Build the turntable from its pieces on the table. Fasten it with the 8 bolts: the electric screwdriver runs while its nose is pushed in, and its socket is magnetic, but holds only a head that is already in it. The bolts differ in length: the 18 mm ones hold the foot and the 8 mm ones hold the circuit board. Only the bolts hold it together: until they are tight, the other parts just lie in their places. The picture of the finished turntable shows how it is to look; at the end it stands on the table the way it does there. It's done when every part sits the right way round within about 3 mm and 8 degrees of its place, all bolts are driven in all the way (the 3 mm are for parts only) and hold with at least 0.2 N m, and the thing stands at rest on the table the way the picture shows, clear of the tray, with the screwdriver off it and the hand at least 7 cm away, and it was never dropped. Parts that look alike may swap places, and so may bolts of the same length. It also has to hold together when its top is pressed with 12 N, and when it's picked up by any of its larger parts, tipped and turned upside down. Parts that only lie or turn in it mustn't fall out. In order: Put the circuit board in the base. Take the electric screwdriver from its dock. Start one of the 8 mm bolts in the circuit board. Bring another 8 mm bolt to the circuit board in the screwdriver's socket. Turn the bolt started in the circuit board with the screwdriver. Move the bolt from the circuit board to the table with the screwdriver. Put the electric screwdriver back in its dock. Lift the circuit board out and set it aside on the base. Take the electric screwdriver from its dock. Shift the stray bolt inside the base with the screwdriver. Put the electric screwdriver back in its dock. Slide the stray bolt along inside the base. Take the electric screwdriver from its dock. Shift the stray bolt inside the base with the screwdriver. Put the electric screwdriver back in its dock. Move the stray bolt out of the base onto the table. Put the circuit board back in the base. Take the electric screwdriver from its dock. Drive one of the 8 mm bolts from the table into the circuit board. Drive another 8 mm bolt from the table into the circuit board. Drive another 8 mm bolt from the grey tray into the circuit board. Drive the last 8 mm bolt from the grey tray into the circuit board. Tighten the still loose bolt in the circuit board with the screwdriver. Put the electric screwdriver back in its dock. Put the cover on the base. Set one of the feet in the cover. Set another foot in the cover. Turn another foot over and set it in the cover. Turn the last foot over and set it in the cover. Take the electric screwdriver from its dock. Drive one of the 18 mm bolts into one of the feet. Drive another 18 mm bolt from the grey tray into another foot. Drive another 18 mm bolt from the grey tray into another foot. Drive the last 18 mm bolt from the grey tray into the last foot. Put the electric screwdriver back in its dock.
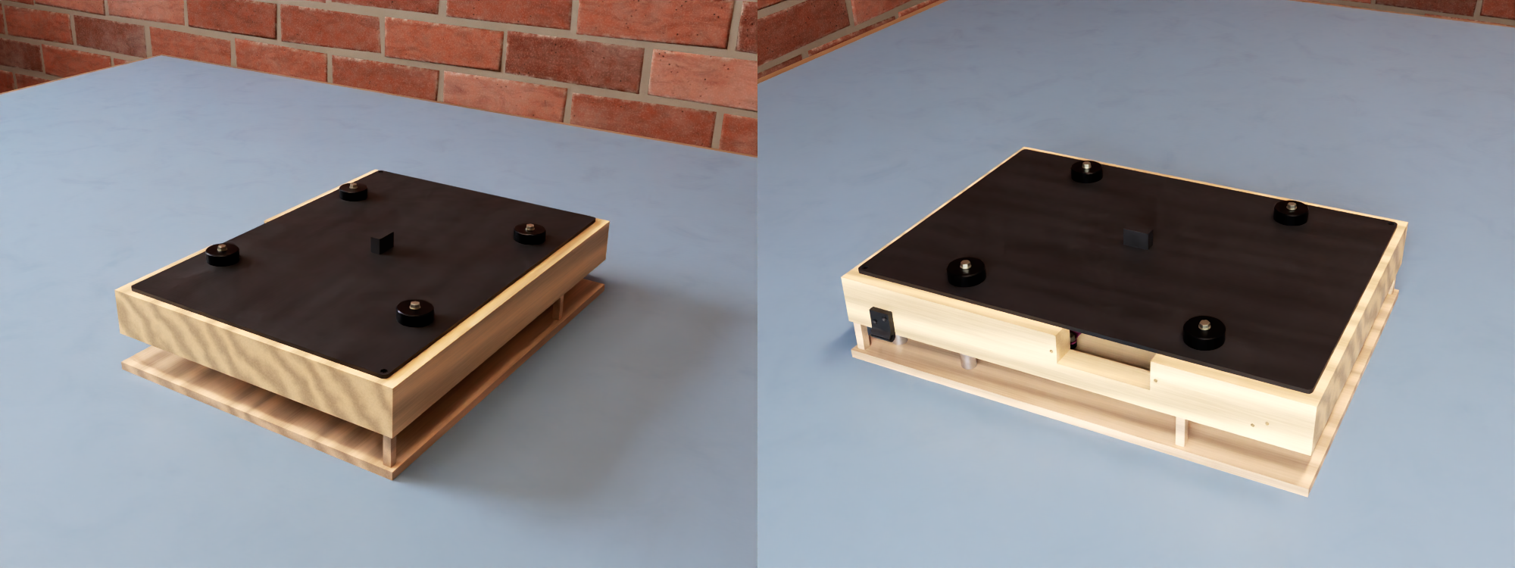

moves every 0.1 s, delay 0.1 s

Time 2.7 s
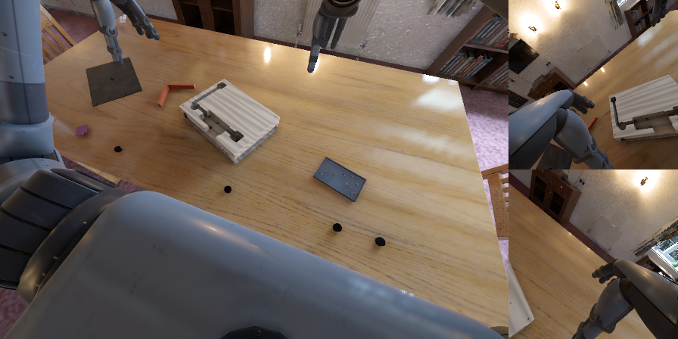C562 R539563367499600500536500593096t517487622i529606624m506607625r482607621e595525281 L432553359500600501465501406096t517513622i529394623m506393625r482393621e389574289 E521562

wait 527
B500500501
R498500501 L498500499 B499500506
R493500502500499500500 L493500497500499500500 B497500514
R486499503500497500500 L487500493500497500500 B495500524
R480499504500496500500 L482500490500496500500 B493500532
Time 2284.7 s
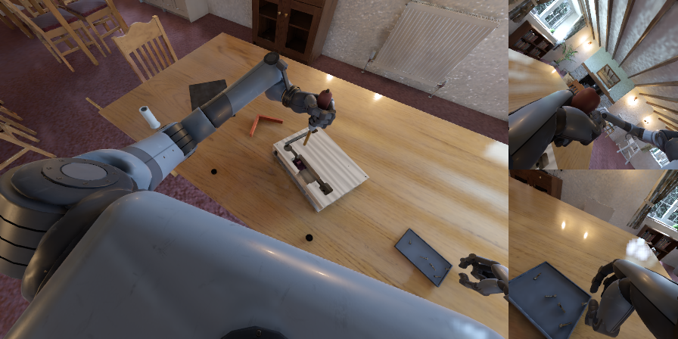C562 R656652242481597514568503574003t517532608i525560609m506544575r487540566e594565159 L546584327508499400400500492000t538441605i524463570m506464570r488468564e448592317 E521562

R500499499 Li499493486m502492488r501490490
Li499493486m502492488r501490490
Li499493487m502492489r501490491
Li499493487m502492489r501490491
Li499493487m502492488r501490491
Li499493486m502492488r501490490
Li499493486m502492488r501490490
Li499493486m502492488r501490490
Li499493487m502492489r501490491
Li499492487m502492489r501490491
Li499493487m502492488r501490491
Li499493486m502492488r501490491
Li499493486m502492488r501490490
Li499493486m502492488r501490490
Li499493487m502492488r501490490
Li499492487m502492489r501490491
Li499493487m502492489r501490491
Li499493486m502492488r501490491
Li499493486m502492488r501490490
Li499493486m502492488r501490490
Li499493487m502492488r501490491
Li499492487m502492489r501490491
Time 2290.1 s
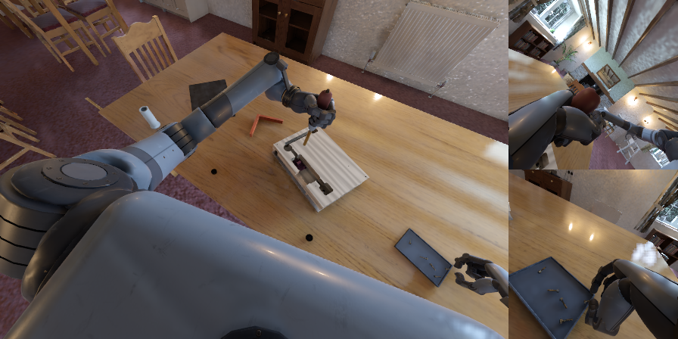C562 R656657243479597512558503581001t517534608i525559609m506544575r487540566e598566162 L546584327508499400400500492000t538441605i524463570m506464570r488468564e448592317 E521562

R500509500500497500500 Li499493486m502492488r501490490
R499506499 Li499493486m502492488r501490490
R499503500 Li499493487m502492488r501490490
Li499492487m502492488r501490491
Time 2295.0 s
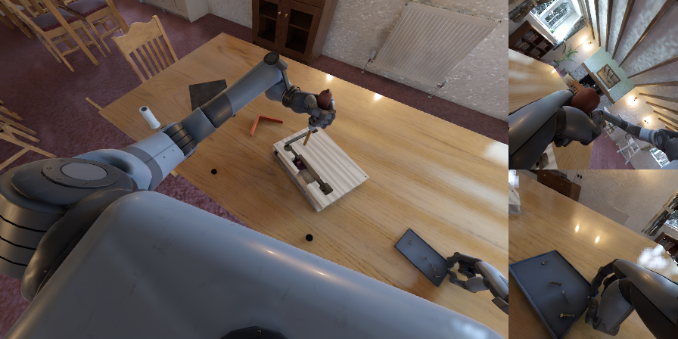C562 R656660243478597511555503584001t517534608i525559609m506544575r487540566e599568164 L546584327508499400400500492000t538441605i524463570m506464570r488468564e448592317 E521562

Li499493486m502492488r501490490
Li499493486m502492488r501490490
Li499493487m502492488r501490490
Li499492487m502492488r501490491
Li499492487m502492489r501490491
Li499493487m502492489r501490491
Rt500503501i500496500 Li499493486m502492488r501490491
R500501499t500504500i499495500 Li499493486m502492488r501490491
R500500499t500504500i499495500 Li499493486m502492488r501490490
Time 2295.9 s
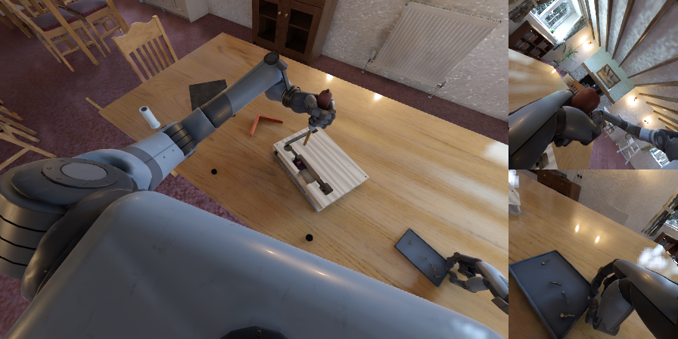C562 R656660243478597511555503584000t517536608i525556609m506544575r487540566e599568164 L546584327508499400400500492000t538441605i524463570m506464570r488468564e448592317 E521562

Rt500504500i500495500 Li499493487m502492488r501490490
Rt500503500 Li499492487m502492488r501490490
R499500500t500503500 Li499492487m502492489r501490491
R498501499t500500499i500499499 Li499493487m502492489r501490491
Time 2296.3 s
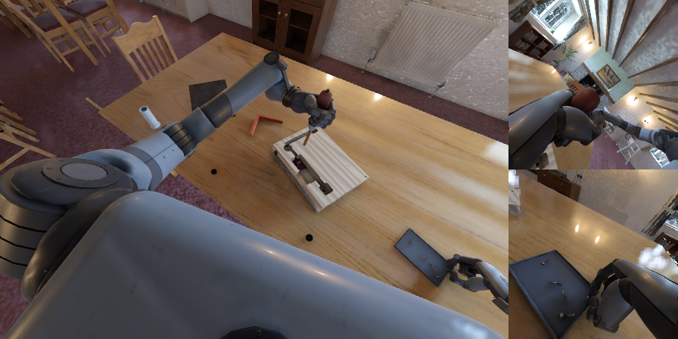C562 R656660243478597511555503584000t517539608i524552610m506544575r487540566e598568163 L546584327508499400400500492000t538441605i524463570m506464570r488468564e448592317 E521562

R497501500m500500499r500500499 Li499493486m502492488r501490491
R496501500m500500498 Li499493486m502492488r501490491
R497500501t501500500r500501498 Li499493486m502492488r501490490
R497500501m500500498 Li499492487m502492488r501490490
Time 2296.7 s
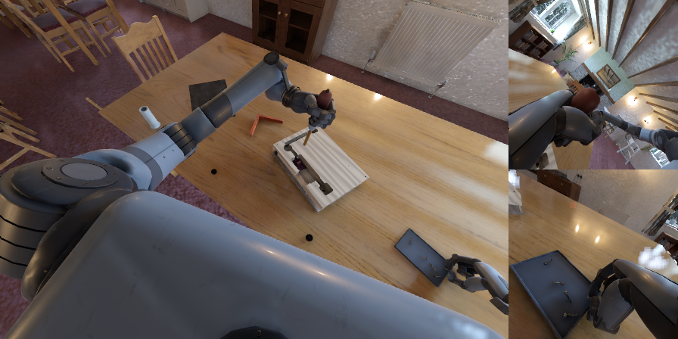C562 R655660243478597511555503584000t517538607i524552609m506544573r487540565e598568163 L546584327508499400400500492000t538441605i524463570m506464570r488468564e448592317 E521562

R495500500500499500500 Li499492487m502492489r501490490
R495500500 Li499493487m502492489r501490491
R496500500 Li499493487m502492489r501490491
R496500500 Li499493486m502492488r501490491
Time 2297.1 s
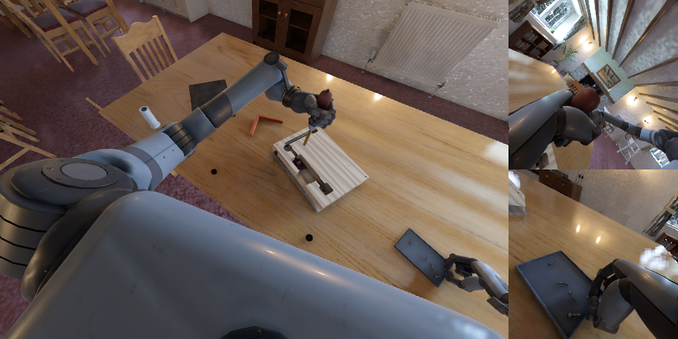C562 R653660244478597511554503584000t518538607i524552609m506544572r487541564e597568162 L546584327508499400400500492000t538441605i524463570m506464570r488468564e448592317 E521562

R496500500 Li499493486m502492488r501490491
Re502496500 Li499493487m502492488r501490491
Li499492487m502492488r501490490
Li499493487m502492488r501490490
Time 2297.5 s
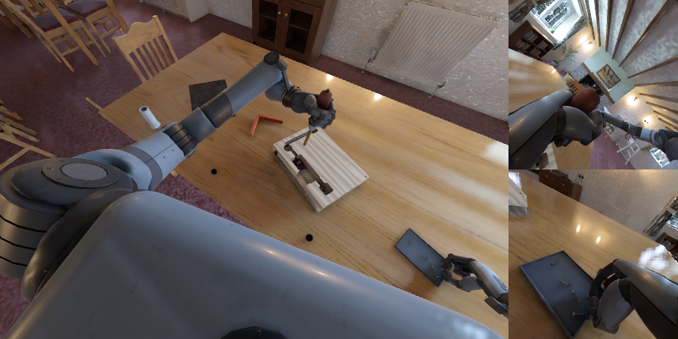C562 R652660243478597511554503584000t518538607i524551609m506544572r487541564e598566162 L546584327508499400400500492000t538441605i524463570m506464570r488468564e448592317 E521562

Li499493486m502492488r501490490
Li499493486m502492489r501490491
Li499492487m502492489r501490491
Li499492487m502492489r501490491
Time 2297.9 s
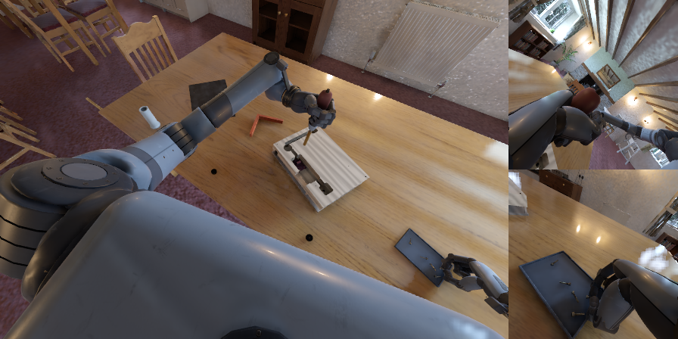C562 R652660244478597511554503584000t518538607i524551609m506544572r487541564e598566162 L546584327508499400400500492000t538441605i524463570m506464570r488468564e448592317 E521562

Li499493487m502492488r501490491
R499500500i500499500 Li499493486m502492488r501490490
Li499493486m502492488r501490490
Li499493487m502492488r501490490
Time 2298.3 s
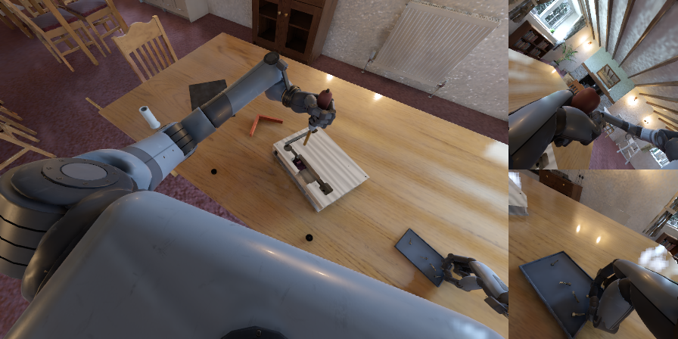C562 R652660244478597511554503584000t518538607i524551609m506544572r487541564e598566162 L546584327508499400400500492000t538441605i524463570m506464570r488468564e448592317 E521562

Li499492487m502492488r501490491
Rt500501500 Li499492487m502492489r501490491
Li499493487m502492489r501490491
Li499493486m502492488r501490491
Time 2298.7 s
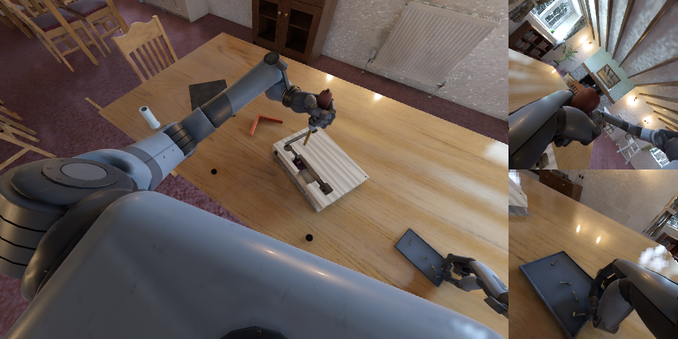C562 R652660244478597511554503584000t518538607i524551609m506544572r487541564e598566162 L546584327508499400400500492000t538441605i524463570m506464570r488468564e448592317 E521562

Li499493486m502492488r501490490
Li499493487m502492488r501490490
Li499492487m502492488r501490490
Li499492487m502492489r501490491
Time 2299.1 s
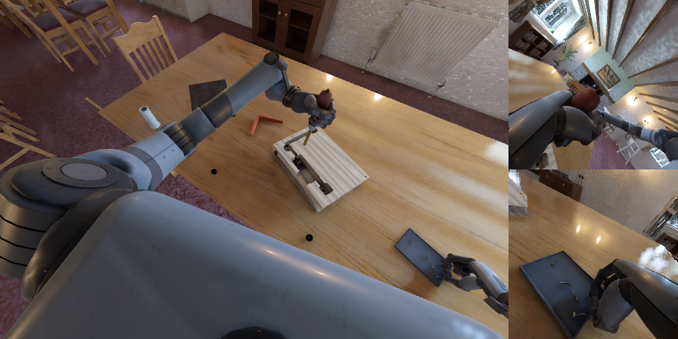C562 R652660244478597511554503584000t518539607i524551609m506544572r487541564e598566162 L546584327508499400400500492000t538441605i524463570m506464570r488468564e448592317 E521562

Li499493487m502492489r501490491
Li499493486m502492488r501490491
Li499493486m502492488r501490491
Li499493486m502492488r501490491
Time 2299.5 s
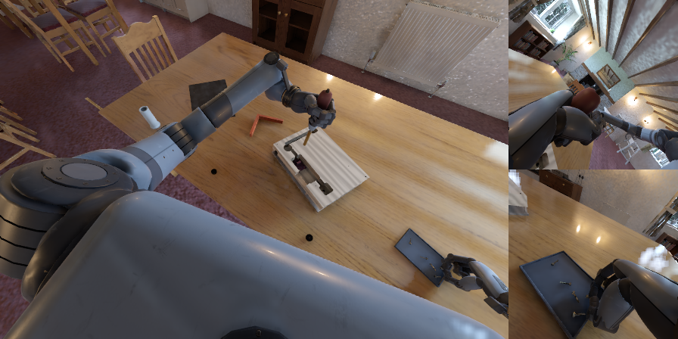C562 R652660244478597511554503584000t518539607i524551609m506544572r487541564e598566162 L546584327508499400400500492000t538441605i524463570m506464570r488468564e448592317 E521562

Li499492487m502492488r501490491
Ri500499500 Li499492487m502492488r501490490
Li499493487m502492488r501490490
Li499493487m502492489r501490490
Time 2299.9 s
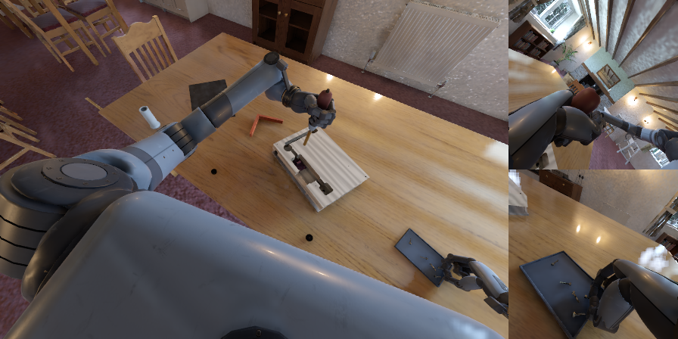C562 R652660244478597511554503584000t518539607i524550609m506544572r487541564e598566162 L546584327508499400400500492000t538441605i524463570m506464570r488468564e448592317 E521562

Rt500501500 Li499493486m502492489r501490491
Li499493486m502492489r501490491
Li499492487m502492488r501490491
Li499492487m502492488r501490491
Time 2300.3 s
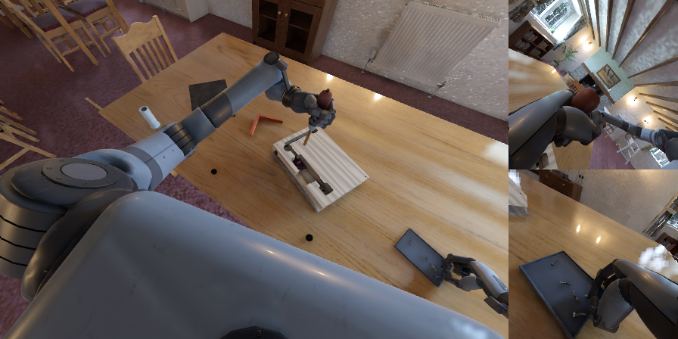C562 R652660244478597511554503584000t517539607i524550609m506544572r487541564e598566162 L546584327508499400400500492000t538441605i524463570m506464570r488468564e448592317 E521562

Ri500499499 Li499493487m502492488r501490490
Li499493486m502492488r501490490
Li499493486m502492488r501490490
Li499492487m502492489r501490491
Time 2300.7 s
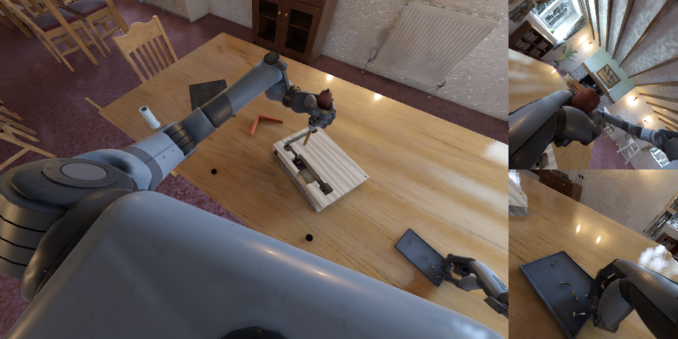C562 R652660244478597511554503584000t517539607i524550608m506544572r487541564e598566162 L546584327508499400400500492000t538441605i524463570m506464570r488468564e448592317 E521562

Li499492487m502492489r501490491
Li499492487m502492489r501490491
Li499493487m502492488r501490491
Li499493486m502492488r501490491
Li499493486m502492488r501490490
Li499493486m502492488r501490490
Li499492487m502492489r501490490
Li499492487m502492489r501490491
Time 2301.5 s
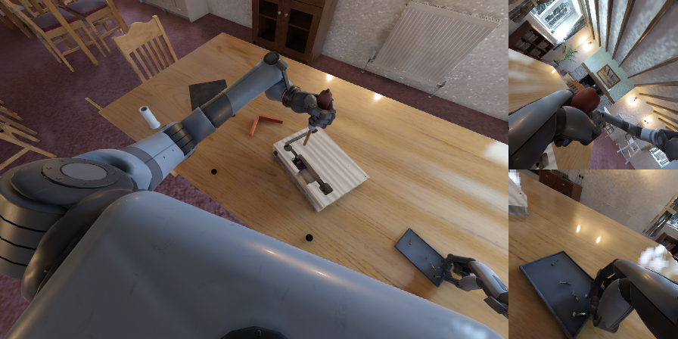C562 R652660244478597511554503584000t517539607i524550608m506544572r487541564e598566162 L546584327508499400400500492000t538441605i524463570m506464570r488468564e448592317 E521562

Li499492487m502492489r501490491
Li499493487m502492488r501490491
Li499493486m502492488r501490491
Li499493486m502492488r501490490
Li499493487m502492488r501490490
Li499492487m502492489r501490490
Li499492487m502492489r501490491
Li499493487m502492489r501490491
Li499493487m502492488r501490491
Li499493486m502492488r501490491
Li499493486m502492488r501490491
Li499492487m502492488r501490490
Li499492487m502492488r501490490
Li499493487m502492488r501490490
Li499493487m502492489r501490491
Li499493487m502492489r501490491
Li499493486m502492489r501490491
Li499493486m502492488r501490491
Li499492487m502492488r501490491
Li499492487m502492488r501490490
Li499493487m502492488r501490490
Li499493487m502492488r501490490
Li499493487m502492489r501490491
Li499493486m502492489r501490491
Li499493486m502492489r501490491
Li499492487m502492488r501490491
Li499492487m502492488r501490491
Li499493487m502492488r501490490
Li499493487m502492488r501490490
Li499493486m502492488r501490490
Li499493486m502492489r501490491
Li499492487m502492489r501490491
Li499492487m502492489r501490491
Li499493487m502492488r501490491
Li499493487m502492488r501490491
Li499493486m502492488r501490490
Li499493486m502492488r501490490
Li499492487m502492489r501490490
Li499492487m502492489r501490491
Li499492487m502492489r501490491
R500500500t501504498i500497498 Li499493487m502492488r501490491
R500501500t501510495i499491494m500500498r500500498 Li499493487m502492488r501490491
Rt501510495 Li499493487m502492488r501490491
R500501499t501504497i500497497m500500501r500499500 Li499493486m502492488r501490490
